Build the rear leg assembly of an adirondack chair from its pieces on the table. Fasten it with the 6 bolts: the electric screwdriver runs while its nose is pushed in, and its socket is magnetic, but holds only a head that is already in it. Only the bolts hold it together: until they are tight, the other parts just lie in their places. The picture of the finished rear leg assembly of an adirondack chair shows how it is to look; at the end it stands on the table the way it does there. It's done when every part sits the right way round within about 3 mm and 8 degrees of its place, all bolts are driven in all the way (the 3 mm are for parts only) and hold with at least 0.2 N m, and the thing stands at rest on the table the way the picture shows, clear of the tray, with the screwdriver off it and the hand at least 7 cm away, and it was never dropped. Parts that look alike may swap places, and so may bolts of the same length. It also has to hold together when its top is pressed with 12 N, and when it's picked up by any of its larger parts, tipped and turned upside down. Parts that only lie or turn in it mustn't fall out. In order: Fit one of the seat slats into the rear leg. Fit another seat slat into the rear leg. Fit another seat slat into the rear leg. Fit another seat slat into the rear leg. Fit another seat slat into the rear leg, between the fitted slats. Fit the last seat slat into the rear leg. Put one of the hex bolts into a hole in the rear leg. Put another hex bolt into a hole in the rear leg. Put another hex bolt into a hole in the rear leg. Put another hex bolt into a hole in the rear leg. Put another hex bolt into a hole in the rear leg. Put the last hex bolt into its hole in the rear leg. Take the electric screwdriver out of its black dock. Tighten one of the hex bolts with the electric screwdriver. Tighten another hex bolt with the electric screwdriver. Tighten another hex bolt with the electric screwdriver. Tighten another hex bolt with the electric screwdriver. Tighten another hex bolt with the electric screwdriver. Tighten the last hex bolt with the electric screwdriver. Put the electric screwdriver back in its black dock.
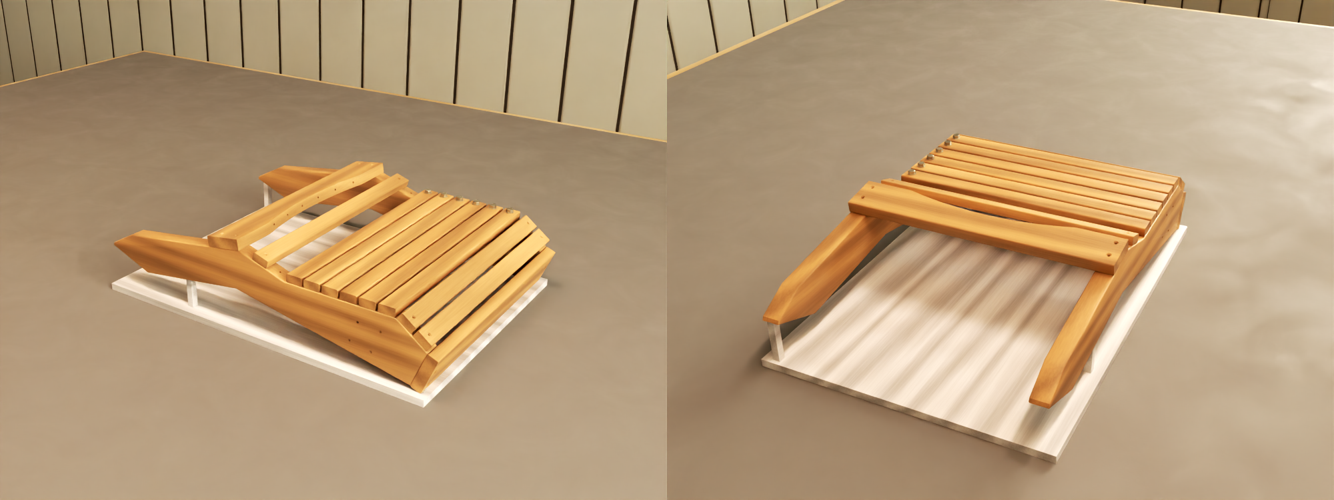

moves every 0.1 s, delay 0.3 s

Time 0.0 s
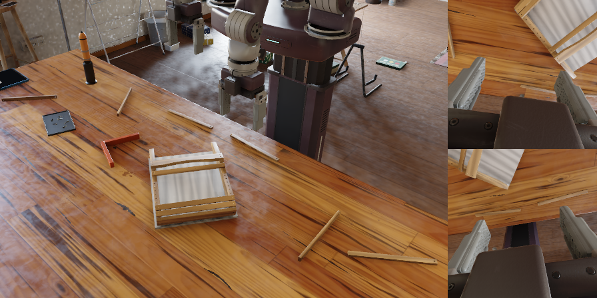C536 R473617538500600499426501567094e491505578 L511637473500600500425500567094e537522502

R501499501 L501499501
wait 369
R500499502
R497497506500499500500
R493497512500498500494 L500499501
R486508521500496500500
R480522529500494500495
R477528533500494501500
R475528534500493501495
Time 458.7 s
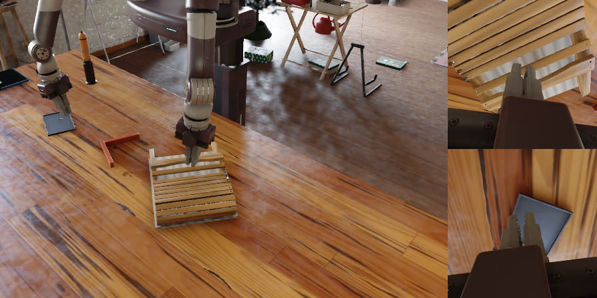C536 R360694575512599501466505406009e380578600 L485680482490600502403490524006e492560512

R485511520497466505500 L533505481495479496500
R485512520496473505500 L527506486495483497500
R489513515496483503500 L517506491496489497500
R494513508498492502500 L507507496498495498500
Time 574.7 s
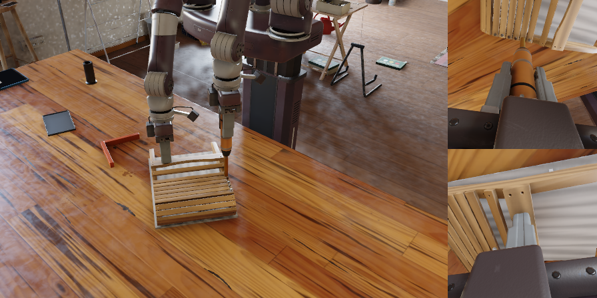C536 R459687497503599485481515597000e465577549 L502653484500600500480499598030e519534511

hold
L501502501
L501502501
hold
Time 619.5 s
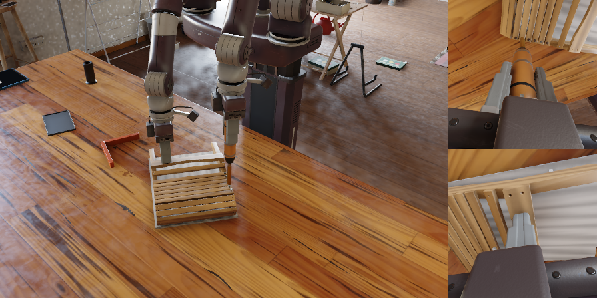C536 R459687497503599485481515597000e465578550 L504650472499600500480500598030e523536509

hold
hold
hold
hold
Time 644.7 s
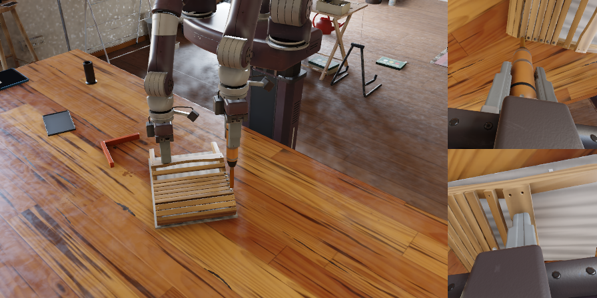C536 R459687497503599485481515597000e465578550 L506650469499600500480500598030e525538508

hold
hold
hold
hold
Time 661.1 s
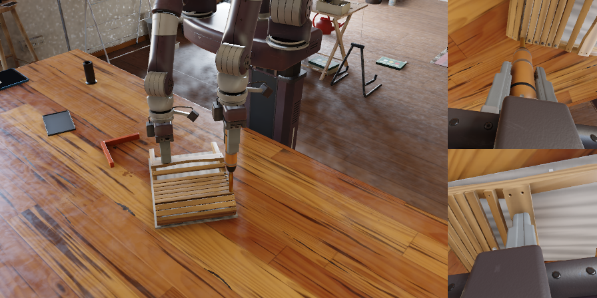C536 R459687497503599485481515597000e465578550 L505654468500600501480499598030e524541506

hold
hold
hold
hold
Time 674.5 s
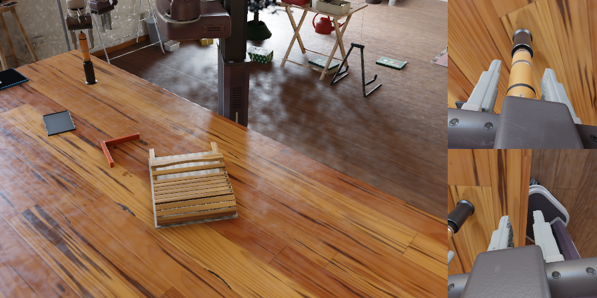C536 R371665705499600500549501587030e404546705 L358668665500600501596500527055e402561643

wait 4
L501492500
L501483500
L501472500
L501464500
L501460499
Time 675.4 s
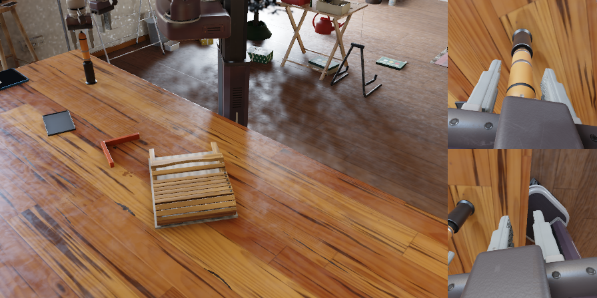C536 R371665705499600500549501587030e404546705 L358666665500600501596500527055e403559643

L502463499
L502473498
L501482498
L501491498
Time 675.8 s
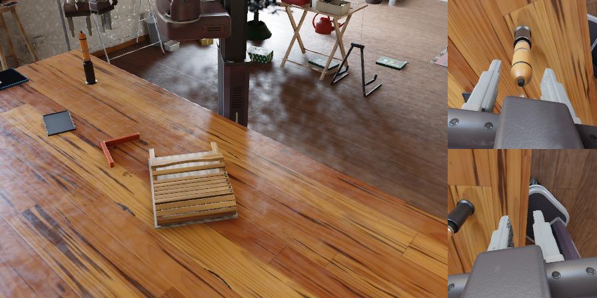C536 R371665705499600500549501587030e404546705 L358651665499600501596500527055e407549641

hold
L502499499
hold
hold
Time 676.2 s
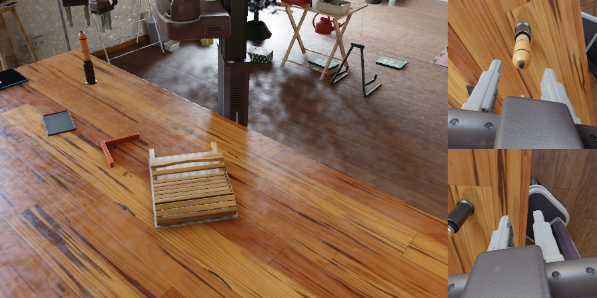C536 R371665705499600500549501587030e404546705 L358645665500600501596500527055e409546640

hold
hold
hold
hold
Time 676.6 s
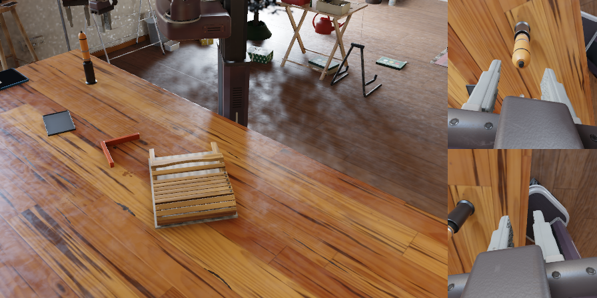C536 R371665705499600500549501587030e404546705 L358645665500600501596500527055e409546640

hold
hold
hold
hold
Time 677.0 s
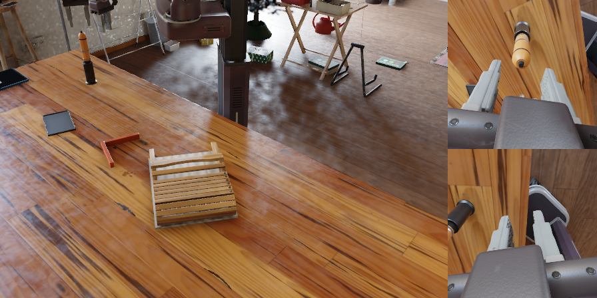C536 R371665705499600500549501587030e404546705 L358645665500600501596500527055e409546640

done
